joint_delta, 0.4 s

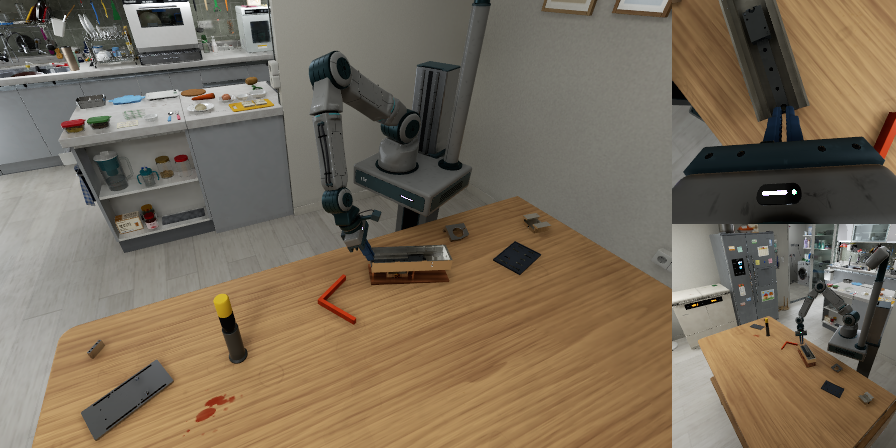R joints 10 50 30 115 1 33 -110, 431 186 86, -30 33 -89, 83 55 -7, 6. Torso joints 571. Base. Camera 1082 701 811, -57 -58 -59, -71 71 -2

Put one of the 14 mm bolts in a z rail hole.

R499509497501497492498494 B500500500
